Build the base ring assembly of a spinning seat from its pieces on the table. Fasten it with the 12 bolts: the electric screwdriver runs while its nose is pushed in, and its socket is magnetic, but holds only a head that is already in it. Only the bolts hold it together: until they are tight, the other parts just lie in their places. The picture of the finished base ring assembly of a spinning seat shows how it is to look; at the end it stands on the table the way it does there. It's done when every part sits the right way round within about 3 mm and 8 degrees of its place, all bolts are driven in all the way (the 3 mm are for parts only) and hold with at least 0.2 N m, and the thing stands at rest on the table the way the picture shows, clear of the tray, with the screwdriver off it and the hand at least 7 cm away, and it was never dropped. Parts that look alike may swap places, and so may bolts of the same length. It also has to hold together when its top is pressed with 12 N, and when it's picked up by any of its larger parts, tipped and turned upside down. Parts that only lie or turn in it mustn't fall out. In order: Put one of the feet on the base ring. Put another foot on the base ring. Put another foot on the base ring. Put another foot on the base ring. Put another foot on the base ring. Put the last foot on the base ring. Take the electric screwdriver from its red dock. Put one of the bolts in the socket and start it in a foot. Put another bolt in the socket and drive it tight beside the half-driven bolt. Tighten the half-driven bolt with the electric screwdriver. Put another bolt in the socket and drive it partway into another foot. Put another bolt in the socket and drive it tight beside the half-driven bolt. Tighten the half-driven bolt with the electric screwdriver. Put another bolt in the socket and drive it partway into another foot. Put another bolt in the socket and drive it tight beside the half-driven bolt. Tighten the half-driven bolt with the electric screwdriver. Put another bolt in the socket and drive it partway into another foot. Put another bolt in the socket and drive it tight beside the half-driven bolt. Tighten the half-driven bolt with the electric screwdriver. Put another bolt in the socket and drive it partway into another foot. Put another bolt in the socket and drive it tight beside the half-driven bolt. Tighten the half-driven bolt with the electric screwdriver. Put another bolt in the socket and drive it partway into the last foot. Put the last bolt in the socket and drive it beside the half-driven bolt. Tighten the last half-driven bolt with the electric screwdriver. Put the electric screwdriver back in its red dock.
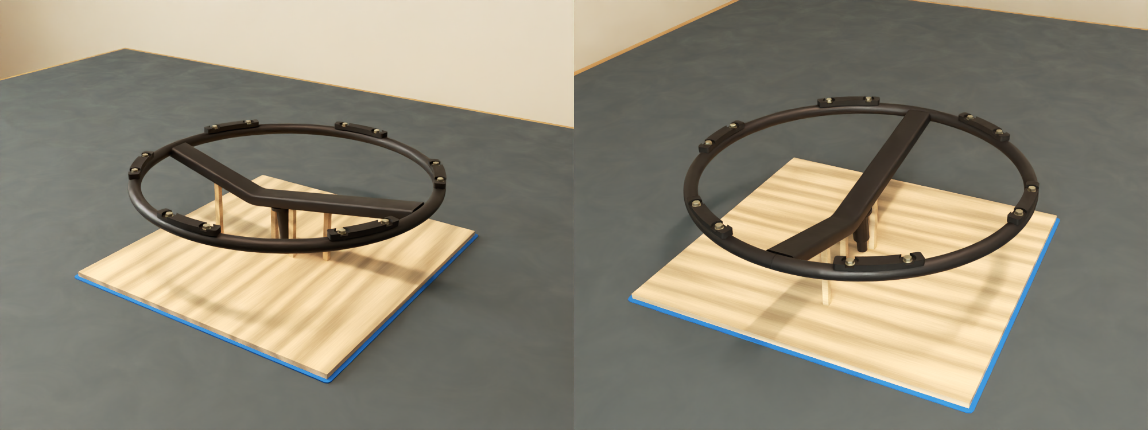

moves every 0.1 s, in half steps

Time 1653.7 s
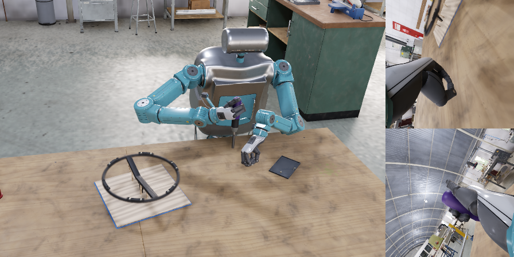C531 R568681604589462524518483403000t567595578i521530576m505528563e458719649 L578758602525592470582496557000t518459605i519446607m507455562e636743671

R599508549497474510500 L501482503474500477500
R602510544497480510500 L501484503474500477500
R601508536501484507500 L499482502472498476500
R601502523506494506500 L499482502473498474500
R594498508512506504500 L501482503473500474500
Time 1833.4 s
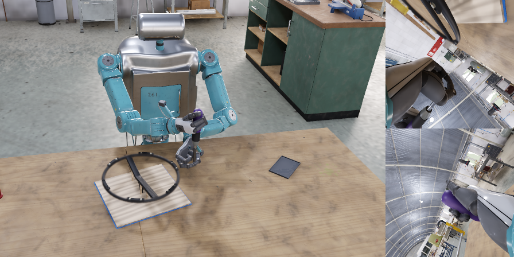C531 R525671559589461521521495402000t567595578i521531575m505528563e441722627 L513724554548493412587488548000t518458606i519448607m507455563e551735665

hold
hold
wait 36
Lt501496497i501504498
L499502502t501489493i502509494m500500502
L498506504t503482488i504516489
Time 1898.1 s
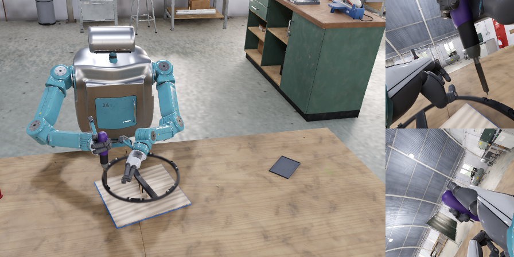C531 R442693542588460474469493405000t567595578i521531575m505528563e350730613 L446736537465577447486551585003t518466607i518440608m506457574e488735647

hold
L500498500
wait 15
R502500501
R502504501
R504508502
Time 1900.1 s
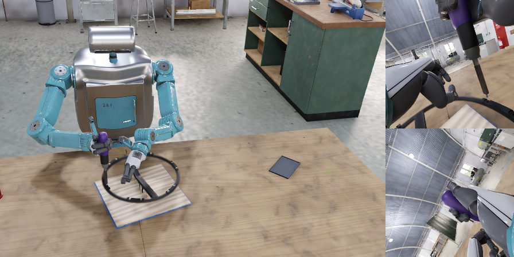C531 R443693542588460474469493405000t567595578i521531575m505528563e350731614 L446736537465577447486552584003t518466607i518440608m506457574e487735646

R504508502
R504508502
R502506501
R502504501
R502502501
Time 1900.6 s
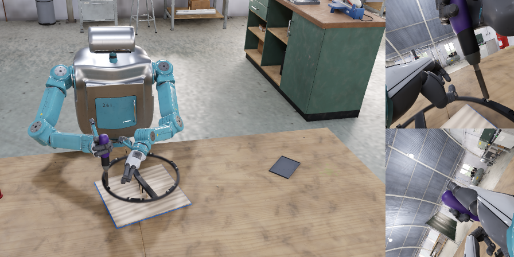C531 R443695543588460474469493405000t567595578i521531575m505528563e350732614 L446736537465577447486552584003t518466607i518440608m506457574e487735646

R502502501
R500502500
R500502500
R500502500
R502502501
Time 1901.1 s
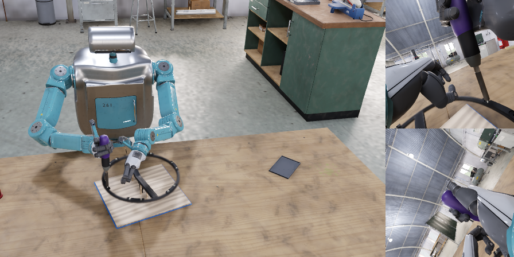C531 R443696543588460474469493405000t567595578i521531575m505528563e351733615 L446736537465577447486552584003t518466607i518440608m506457574e487735646

R500502500
R500502500
R500502500
R502502501
R502502501
hold
R500498500
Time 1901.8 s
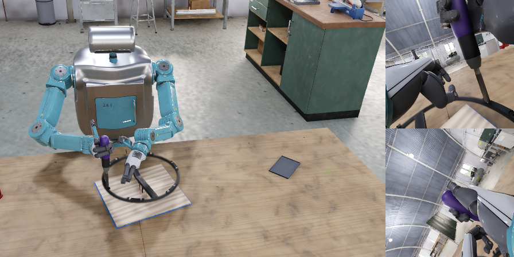C531 R444697543588460474469493405000t567595578i521531575m505528563e351733615 L446736537465577447486552584003t518466607i518440608m506457574e487735646

hold
hold
R500498500
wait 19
R500498500
hold
R499498497
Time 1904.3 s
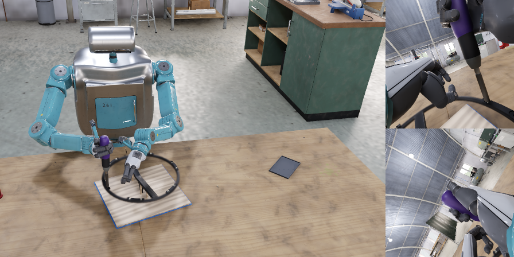C531 R443697543588460474469493405000t567595578i521531575m505528563e351733615 L446736537465577447486552584003t518466607i518440608m506457574e487735646

hold
R499500497
hold
R501502498
hold
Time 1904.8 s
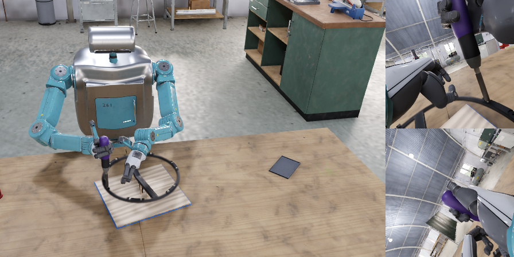C531 R443697542588460474469493405000t567595578i521531575m505528563e351733615 L446736537465577447486552584003t518466607i518440608m506457574e487735646

hold
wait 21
R499500502
hold
R498500504
hold
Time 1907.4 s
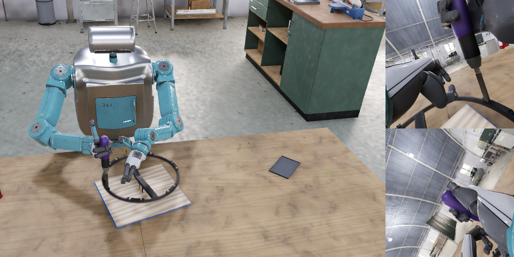C531 R443697543588460474469493405000t567595578i521531575m505528563e351733615 L446736537465577447486552584003t518466607i518440608m506457574e487735646

R496500503
R496502503
hold
R501500498
hold
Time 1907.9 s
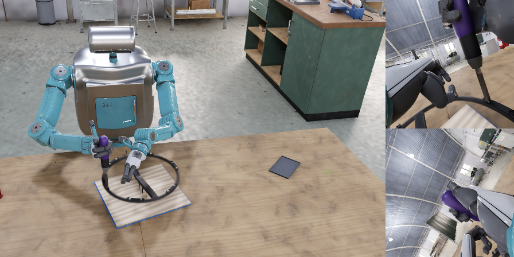C531 R443697543588460475469493405000t567595578i521531575m505528563e350733615 L446736537465577447486552584003t518466607i518440608m506457574e487735646

R503500499
R503500499
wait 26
R498500499
R497502501
R497504501499502497500
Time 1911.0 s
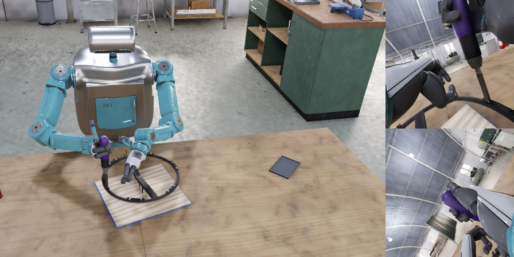C531 R443697543588460474469493405000t567595578i521531575m505528563e350733615 L446736537465577447486552584003t518466607i518440608m506457574e487735646

R498508499
R501510498
R501510498
R500510500
hold
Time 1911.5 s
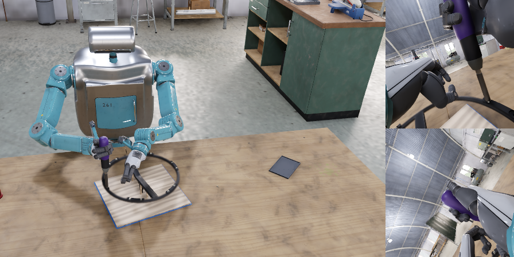C531 R443698543588460474469493405000t567595578i521531575m505528563e351734615 L446736537465577447486552584003t518466607i518440608m506457574e487735646

hold
hold
R500508500
R500510500
hold
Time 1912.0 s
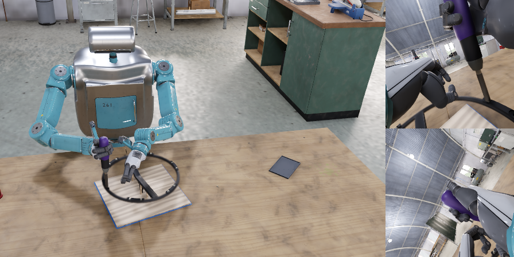C531 R443698543588460474469493405000t567595578i521531575m505528563e351734615 L446736537465577447486552584003t518466607i518440608m506457574e487735646

hold
hold
hold
hold
hold
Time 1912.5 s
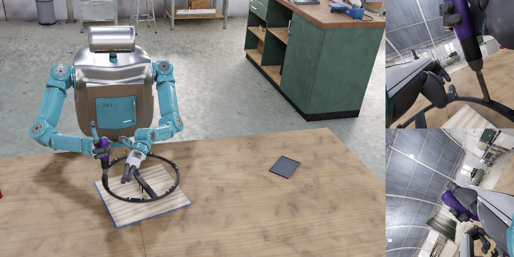C531 R443698543588460474469493405000t567595578i521531575m505528563e351734615 L446736537465577447486552584003t518466607i518440608m506457574e487735646

hold
hold
hold
R498506499
R498502499
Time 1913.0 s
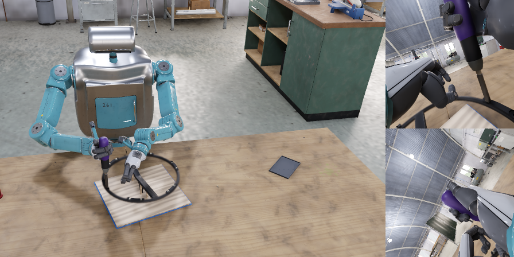C531 R443698543588460474469493405000t567595578i521531575m505528563e351734615 L446736537465577447486552584003t518466607i518440608m506457574e487735646

R500498500
R501498498
R501496498500500500500
R500494500
R500490500500500500500
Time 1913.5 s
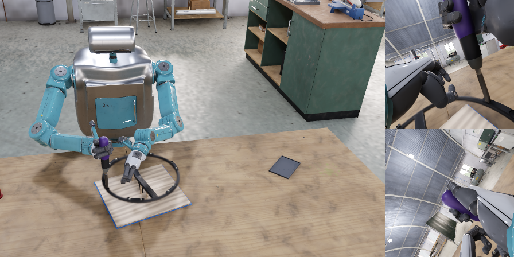C531 R443697543588460474469493405000t567595578i521531575m505528563e351734615 L446736537465577447486552584003t518466607i518440608m506457574e487736646

R500484500
R502480501
R502486501
R498488499
R498488499
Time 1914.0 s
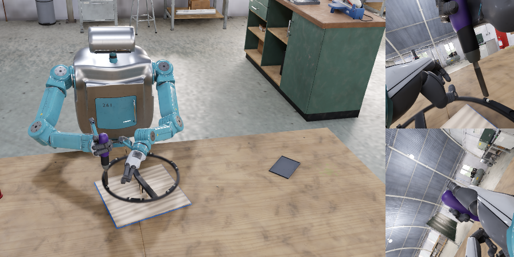C531 R443694543588459474469493405000t567595578i521531575m505528563e351732614 L446736537465577447486552584003t518466607i518440608m506457574e487735646

R500486500
R500486500
R500488500
hold
hold
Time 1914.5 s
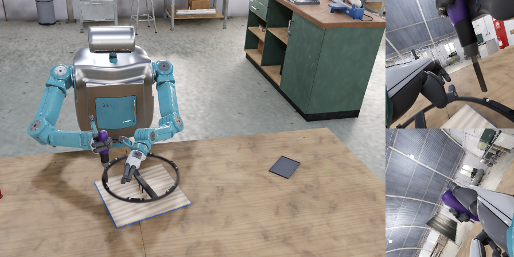C531 R443691543588459474469493405000t567595578i521531575m505528563e350730613 L446736537465577447486552584003t518466607i518440608m506457574e487735646

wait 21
L500498500
R501488503e505500507 L499486502e486496504
R500468504e513494518 L499468502e473480508
R499452506499500502500e519476524 L498452504498500499500e467458514
R500446504e520462527 L500446504e466444516
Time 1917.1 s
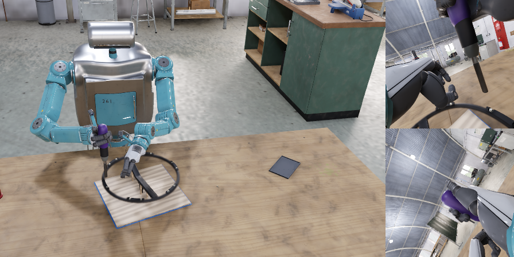C531 R443684543588459474469492405000t567595578i521531575m505528563e353728616 L446728537465577446486552584003t518466607i518440608m506457574e483731648

R500450500e521456528 L502450501e469438515
R501458498e521458525 L501460498e470440513
R502472496502500501500e516468520 L499476497e474454511
R502490496 L500494500502500501500
R500504496 Le489496503
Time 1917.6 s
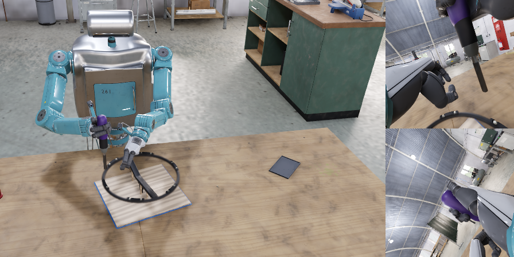C531 R443677543588460474469493405000t567595578i521531575m505528563e358720622 L446721537465577447486551585003t518466607i518440608m506457574e476719650

hold
hold
hold
hold
hold
L500498500
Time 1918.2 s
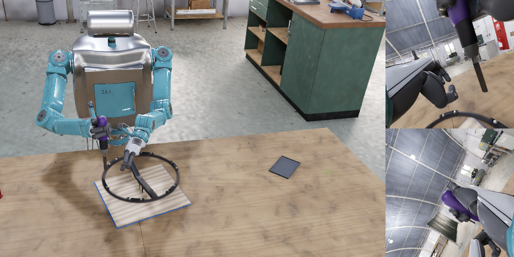C531 R443677543588460474469493405000t567595578i521531575m505528563e358721622 L446721537465577447486551585003t518466607i518440608m506457574e475719650

B502506500
B505517500
B509530500
B512542500
B515550500
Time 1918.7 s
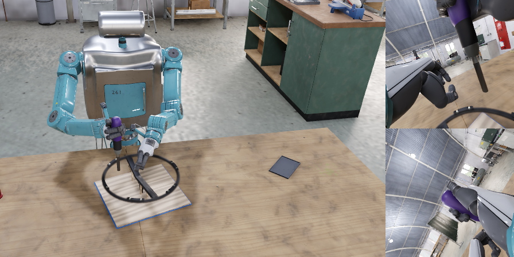C531 R458677542588460474469493405000t567595578i521531575m505528563e370721622 L462721536465577447486551585003t518466607i518440608m506457574e488719650

B517555500
B517557501
B517556501
B515552500
B513545500
